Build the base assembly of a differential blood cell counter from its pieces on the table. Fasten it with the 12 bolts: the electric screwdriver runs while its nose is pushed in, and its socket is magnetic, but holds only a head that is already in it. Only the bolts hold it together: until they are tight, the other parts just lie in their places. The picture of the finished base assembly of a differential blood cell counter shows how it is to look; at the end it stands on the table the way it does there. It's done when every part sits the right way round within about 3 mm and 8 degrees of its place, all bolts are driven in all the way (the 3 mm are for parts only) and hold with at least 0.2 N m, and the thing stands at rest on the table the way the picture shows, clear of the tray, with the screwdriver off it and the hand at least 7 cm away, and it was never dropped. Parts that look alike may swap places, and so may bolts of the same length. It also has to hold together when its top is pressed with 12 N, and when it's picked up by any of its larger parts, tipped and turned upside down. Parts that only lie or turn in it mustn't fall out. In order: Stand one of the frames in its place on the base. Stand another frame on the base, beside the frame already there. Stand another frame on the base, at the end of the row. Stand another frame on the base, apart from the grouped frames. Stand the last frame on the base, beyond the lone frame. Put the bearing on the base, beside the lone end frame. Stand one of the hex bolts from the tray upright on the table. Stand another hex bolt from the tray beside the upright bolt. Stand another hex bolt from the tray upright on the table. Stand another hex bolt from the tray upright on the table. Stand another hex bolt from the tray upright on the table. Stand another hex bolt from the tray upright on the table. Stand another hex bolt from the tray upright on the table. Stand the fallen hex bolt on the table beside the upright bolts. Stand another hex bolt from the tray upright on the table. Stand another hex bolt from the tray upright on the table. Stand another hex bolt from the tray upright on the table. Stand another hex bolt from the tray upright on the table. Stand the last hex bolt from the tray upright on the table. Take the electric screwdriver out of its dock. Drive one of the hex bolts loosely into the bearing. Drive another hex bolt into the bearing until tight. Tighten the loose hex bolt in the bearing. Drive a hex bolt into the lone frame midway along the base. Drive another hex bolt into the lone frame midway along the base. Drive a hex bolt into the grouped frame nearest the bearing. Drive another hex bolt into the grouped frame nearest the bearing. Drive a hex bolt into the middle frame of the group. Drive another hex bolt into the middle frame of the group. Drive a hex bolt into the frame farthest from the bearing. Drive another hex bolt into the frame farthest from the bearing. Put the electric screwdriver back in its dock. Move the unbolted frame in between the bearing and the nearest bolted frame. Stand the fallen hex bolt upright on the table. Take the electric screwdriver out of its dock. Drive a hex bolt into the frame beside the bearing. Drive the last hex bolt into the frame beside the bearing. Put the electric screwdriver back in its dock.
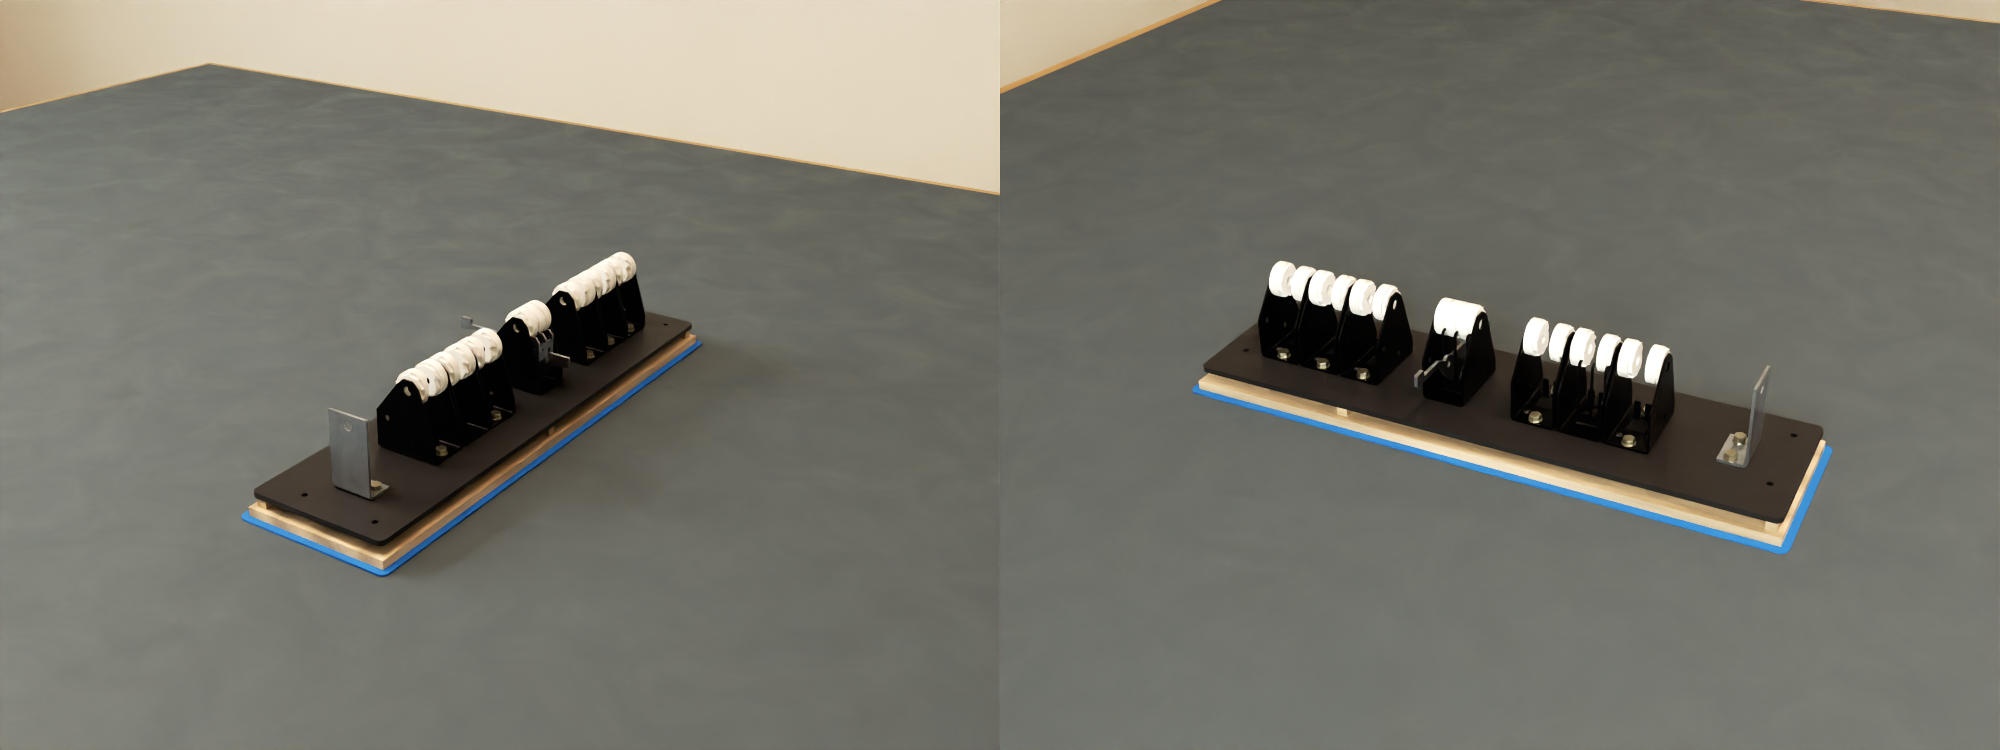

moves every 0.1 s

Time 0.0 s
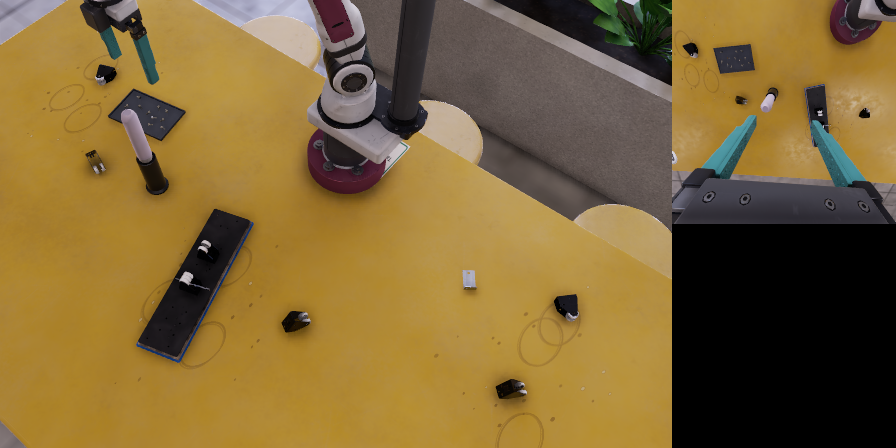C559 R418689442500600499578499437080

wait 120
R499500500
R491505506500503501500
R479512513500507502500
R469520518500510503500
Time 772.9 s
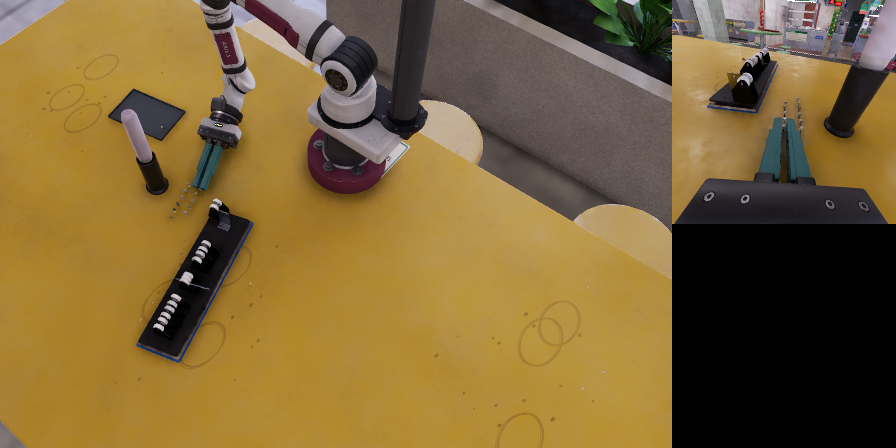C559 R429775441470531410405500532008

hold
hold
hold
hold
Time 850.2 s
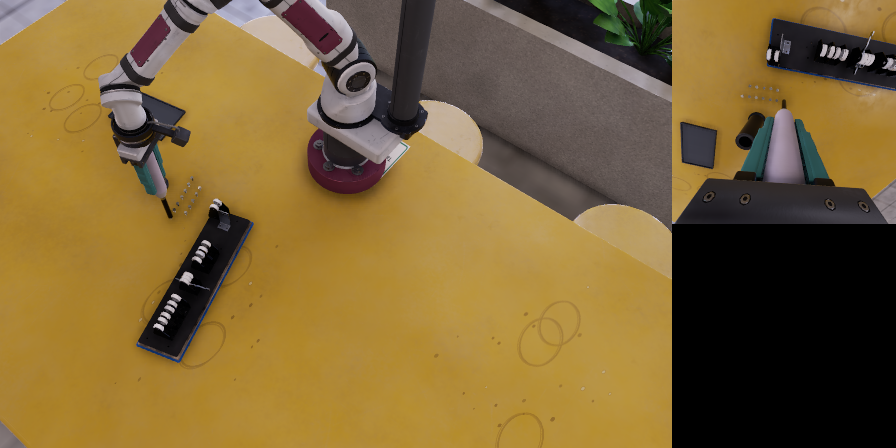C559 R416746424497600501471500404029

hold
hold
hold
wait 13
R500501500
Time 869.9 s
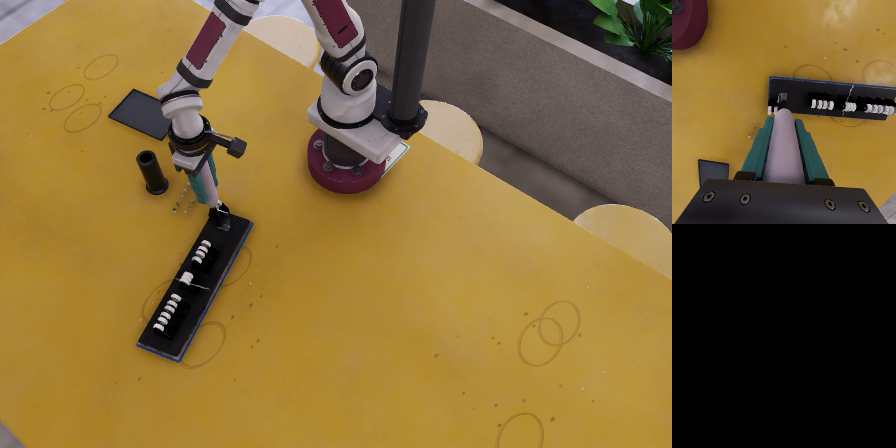C559 R441744417499600500463500407029

hold
R501503501
hold
hold
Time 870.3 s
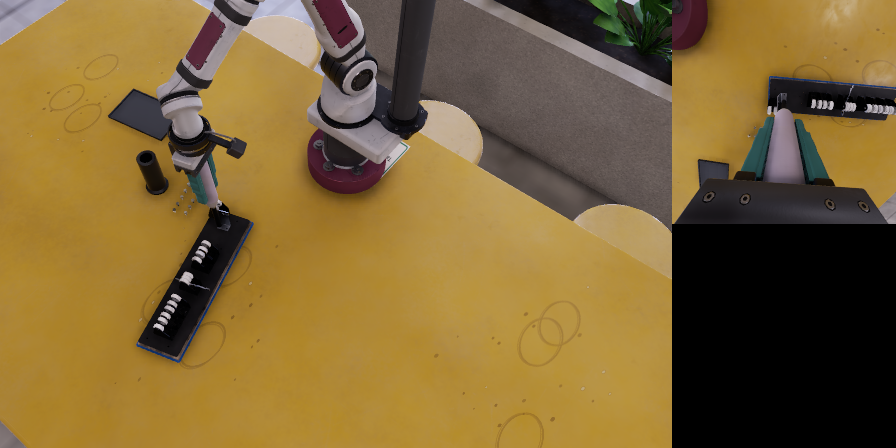C559 R441744417499600500463500407029

R501502501
hold
R501503502
R500503501
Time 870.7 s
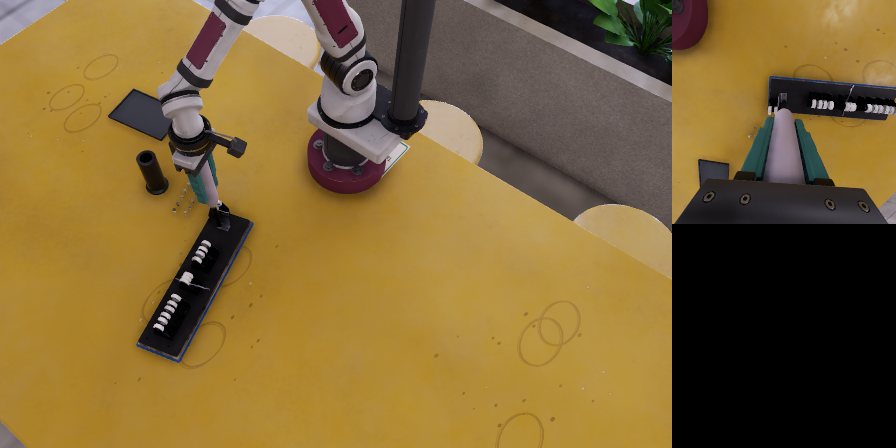C559 R441744418499600500463500407029

hold
R500502500
R500502500
hold
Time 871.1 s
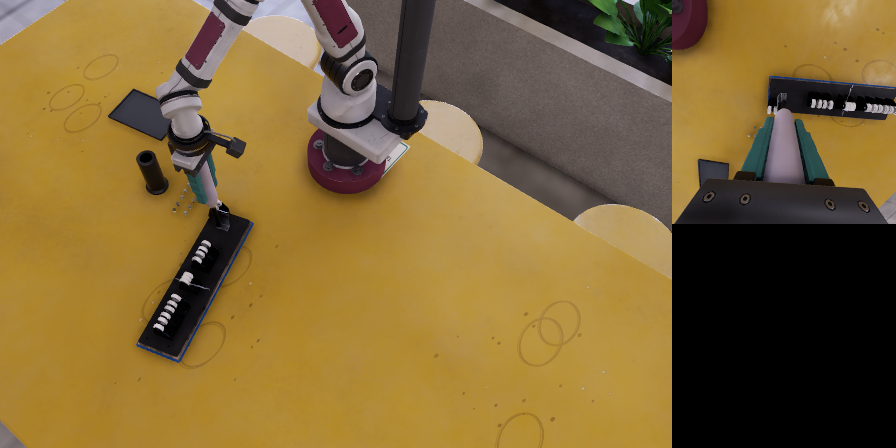C559 R441744417500600500463500407029

R501503500
hold
R502503500
hold
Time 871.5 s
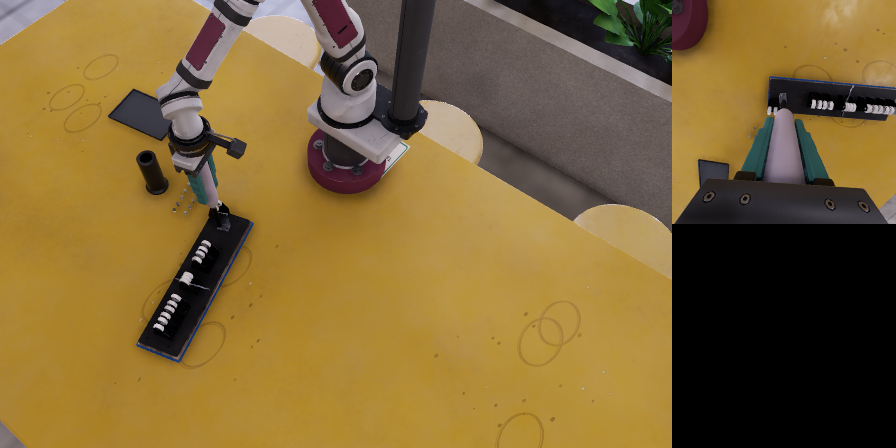C559 R441744417499600500463500407029

R501502501
R501501501
R501499502
R500499501
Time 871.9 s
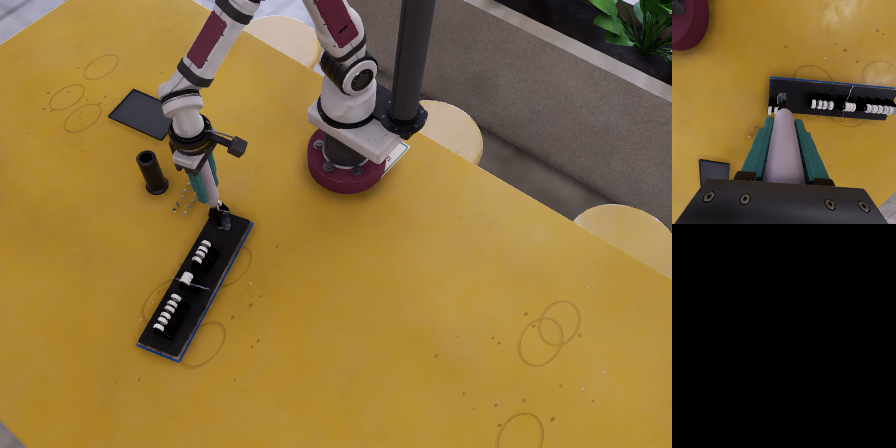C559 R442743417499600500463500407029

R500500501
hold
hold
hold
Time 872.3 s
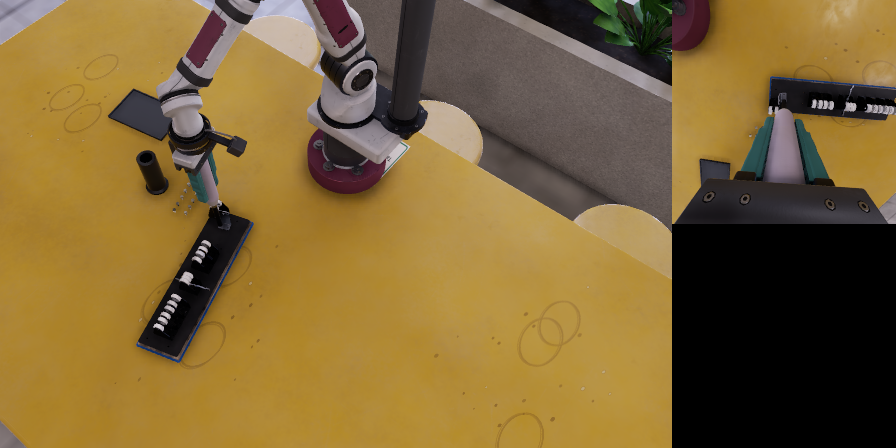C559 R441743418500600501463500407029

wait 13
R500502500
R500503500
R500504500
hold
R500503500
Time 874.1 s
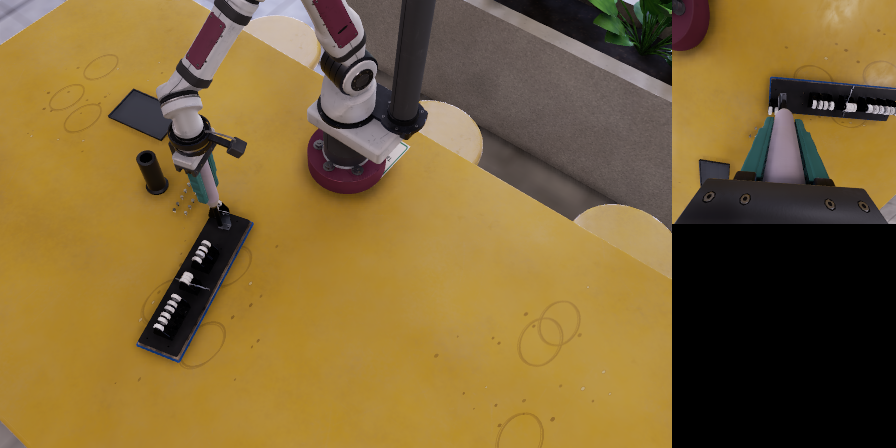C559 R442744417500600500463500407029

hold
R500502500
R501502500
hold
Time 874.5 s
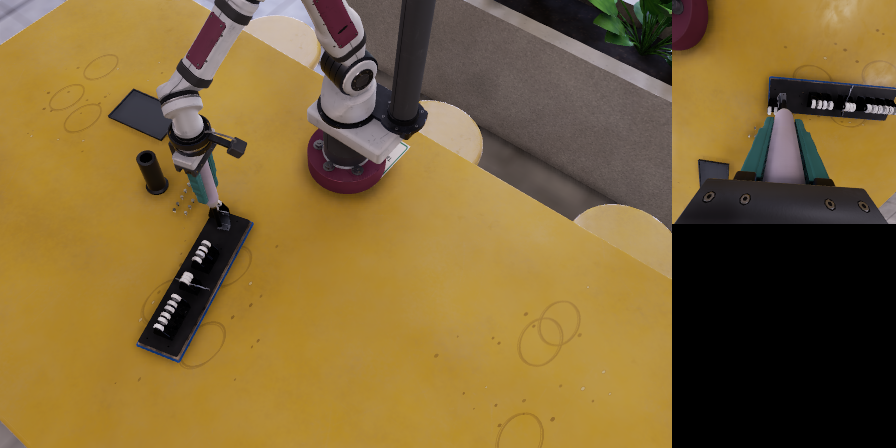C559 R441744417499600500463500407029

hold
R501502501
R500503502
hold
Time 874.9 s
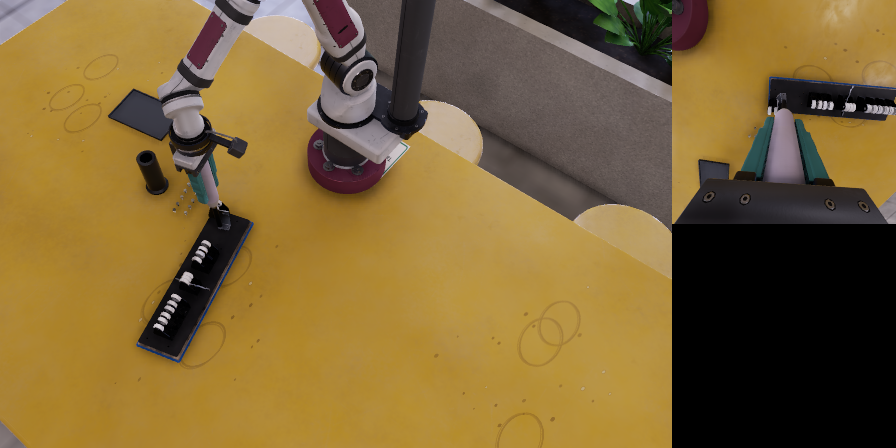C559 R441744417499600500463500407029

R499503501
R500503500
R500503499
hold
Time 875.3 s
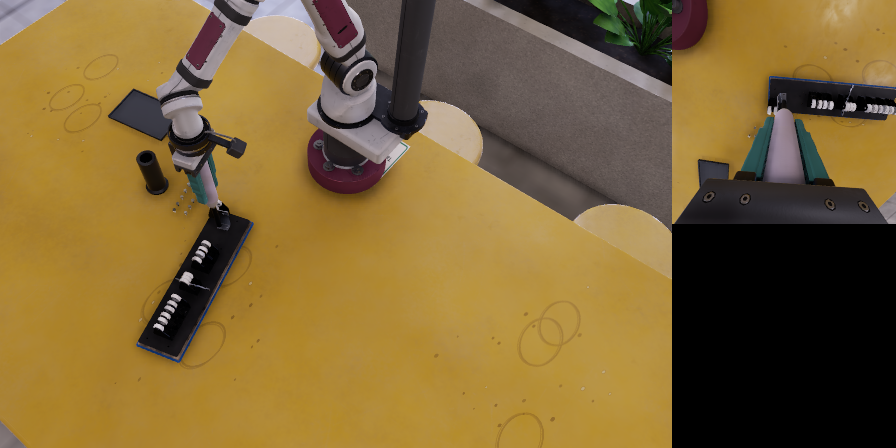C559 R441744417499600500463500407029

R502502500
R502502500
hold
R501503501
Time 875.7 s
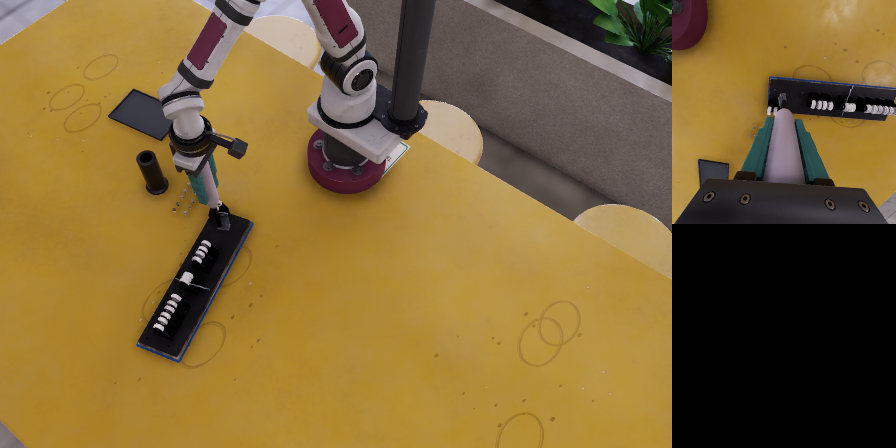C559 R442744417499600501463501407029

R500503501
R500501502
R500499502
R500499501
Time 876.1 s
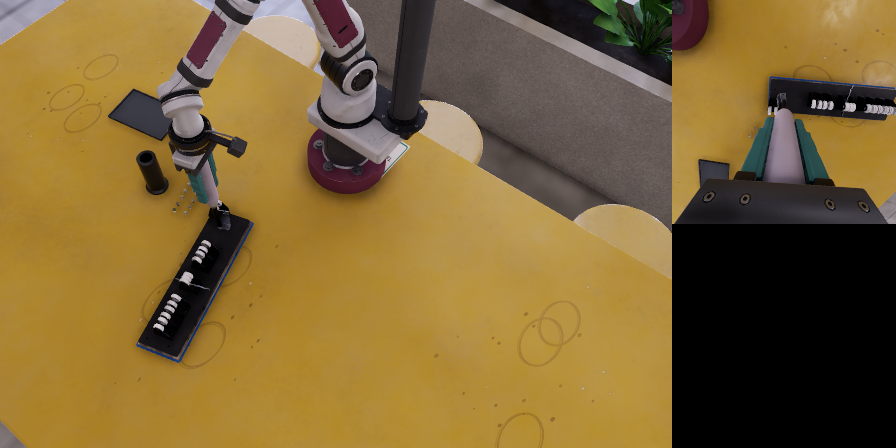C559 R441743417499600500463500407029

R500500501
hold
hold
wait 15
R500502500
